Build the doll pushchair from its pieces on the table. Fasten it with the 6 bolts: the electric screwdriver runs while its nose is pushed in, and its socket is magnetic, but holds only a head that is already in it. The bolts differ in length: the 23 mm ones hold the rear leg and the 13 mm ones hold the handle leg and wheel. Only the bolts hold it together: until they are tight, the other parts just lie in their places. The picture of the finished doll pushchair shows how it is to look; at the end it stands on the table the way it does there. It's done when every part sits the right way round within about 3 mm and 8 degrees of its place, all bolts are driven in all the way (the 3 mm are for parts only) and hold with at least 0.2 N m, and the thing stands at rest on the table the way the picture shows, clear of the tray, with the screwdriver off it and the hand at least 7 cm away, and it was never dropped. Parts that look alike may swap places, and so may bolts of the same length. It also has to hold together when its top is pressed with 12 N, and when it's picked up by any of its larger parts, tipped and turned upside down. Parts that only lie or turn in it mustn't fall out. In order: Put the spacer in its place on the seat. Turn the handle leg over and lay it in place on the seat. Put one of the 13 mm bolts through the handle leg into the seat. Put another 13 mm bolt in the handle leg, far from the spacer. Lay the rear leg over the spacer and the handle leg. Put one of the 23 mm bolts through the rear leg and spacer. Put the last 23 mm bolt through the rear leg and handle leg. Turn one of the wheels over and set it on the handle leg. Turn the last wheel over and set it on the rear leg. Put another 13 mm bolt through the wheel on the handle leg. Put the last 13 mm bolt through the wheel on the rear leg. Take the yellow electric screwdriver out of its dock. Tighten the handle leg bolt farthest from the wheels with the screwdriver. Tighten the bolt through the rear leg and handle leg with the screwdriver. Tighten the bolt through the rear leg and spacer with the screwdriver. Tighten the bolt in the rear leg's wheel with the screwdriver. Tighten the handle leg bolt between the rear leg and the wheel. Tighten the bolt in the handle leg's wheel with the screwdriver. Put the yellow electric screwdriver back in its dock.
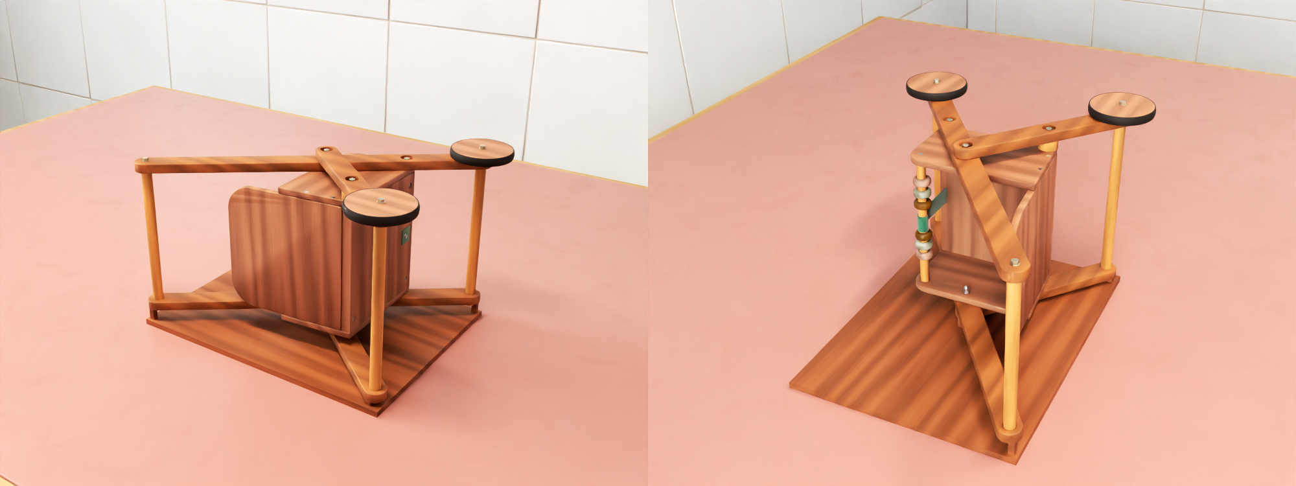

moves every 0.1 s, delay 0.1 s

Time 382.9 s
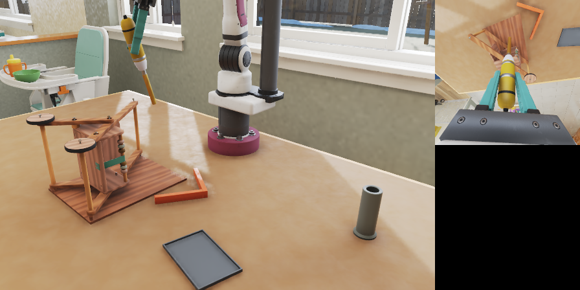C524 R446537469471596500531509405032

R480497543499527508500
R481497543499527508500
R484497544499527508500
R487498545499526508500
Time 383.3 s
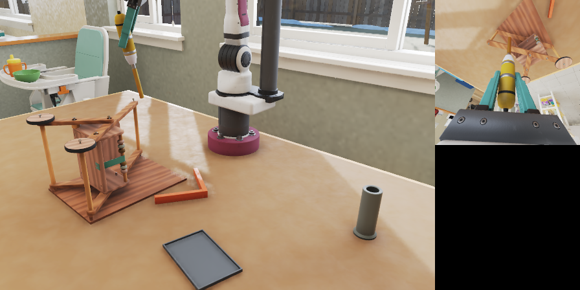C524 R437536486463592510492508401032

R490499544498525508500
R494501539499523508500
R497502532499519507500
R498503522500512504500
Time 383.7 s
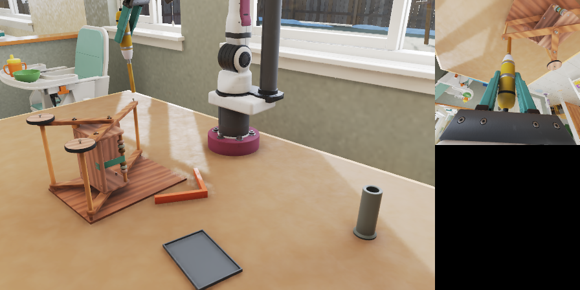C524 R434537504458588521458501409032

R499504513500507502500
R500504506
R500502502
hold
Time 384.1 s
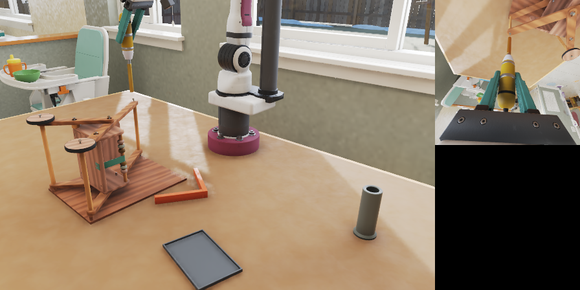C524 R433538509457587525450500414032

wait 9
R500500500
R501501500
R502502499
R503504498
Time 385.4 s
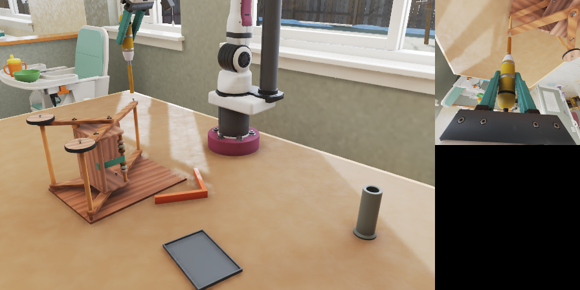C524 R433539508457587525450500413032

R502505498
R502504499
R501503500
R500503500
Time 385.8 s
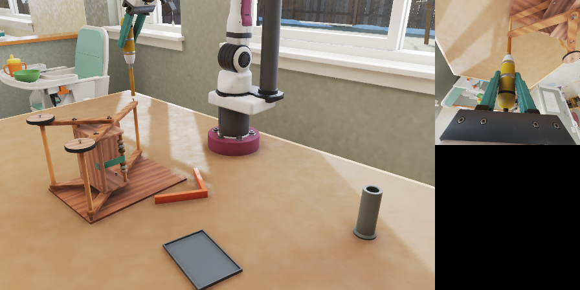C524 R434541508457587525450500413032

R500503500
R500502500
R500501500
R500501500
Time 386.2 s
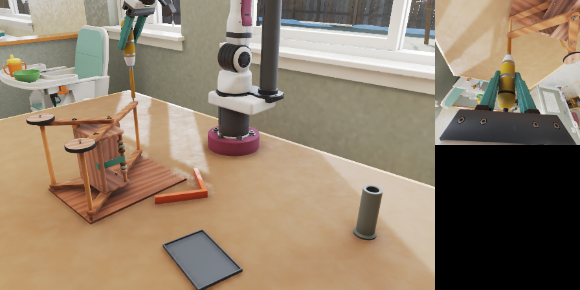C524 R434542508457587525450500414032

hold
R500500499
hold
hold
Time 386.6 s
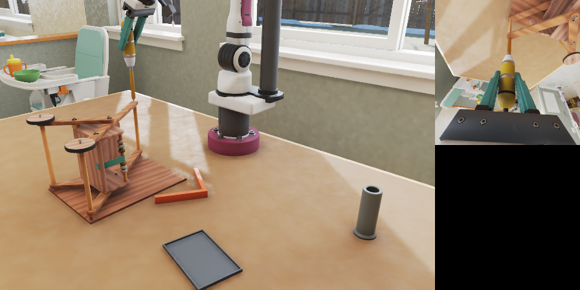C524 R434543508457587524450500413032

hold
hold
hold
R500501500
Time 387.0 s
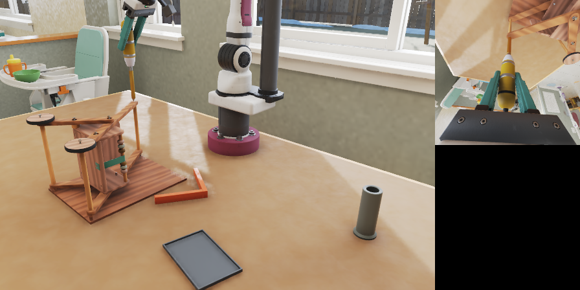C524 R434543508457587524450500413032

R500502501
R500503501
R500504500
R500504500
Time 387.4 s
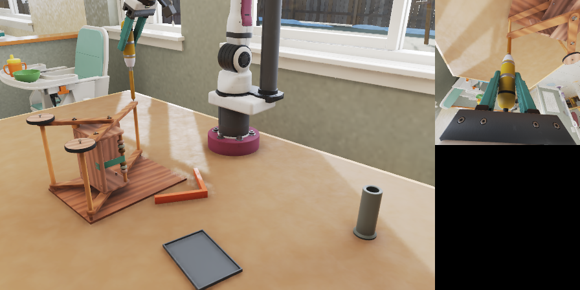C524 R434543508457587524450499413032

R500505500
R500505500
hold
R501503500
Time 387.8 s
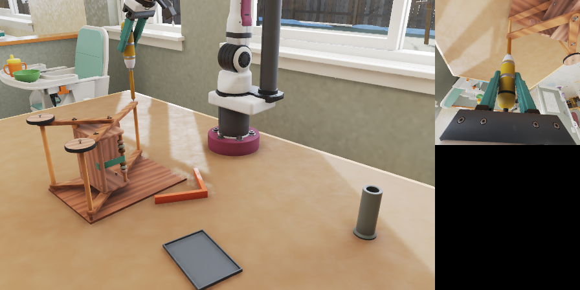C524 R434544507457587525450500413032

R501502500
R500501500
R500500500
R500499500
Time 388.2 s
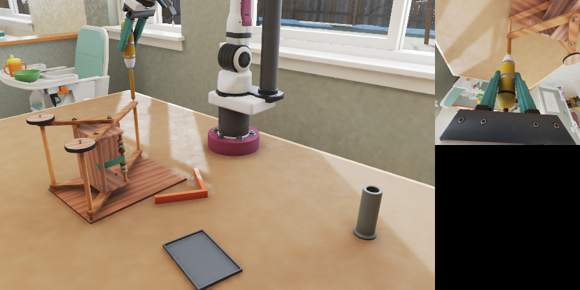C524 R434543507457587525450500413032

hold
hold
R501502500
R501503500
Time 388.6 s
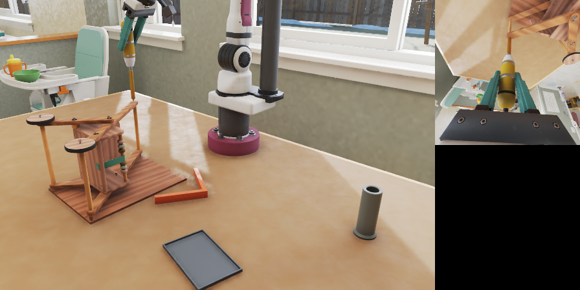C524 R434543507457587525450500413032

R501504499
R500504499
R500505499
R500505500
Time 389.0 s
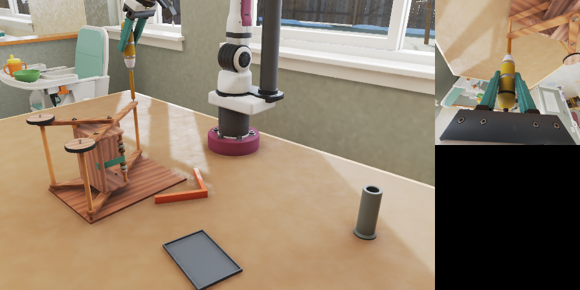C524 R434544507457586525450500413032

R501505500
R500506500
hold
hold
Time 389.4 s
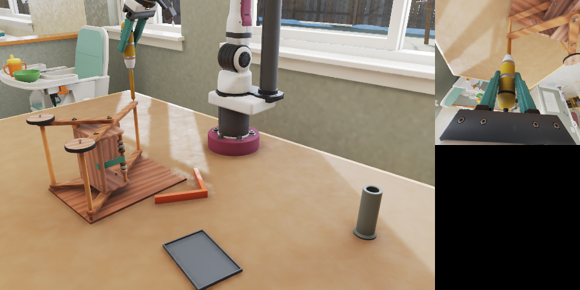C524 R434544507457586525450500413032

hold
R500507500
hold
R500507501
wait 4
R500508501
hold
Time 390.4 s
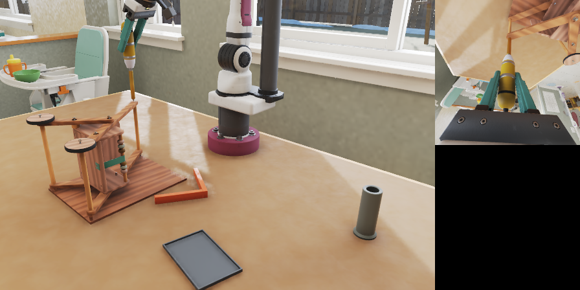C524 R434544507457587525450500413032

R500499500500500500500
hold
hold
hold
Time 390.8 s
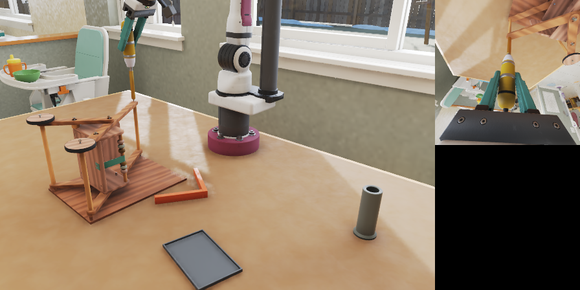C524 R434543507457587525450500413032

hold
hold
R500502501
R500502501500501500500
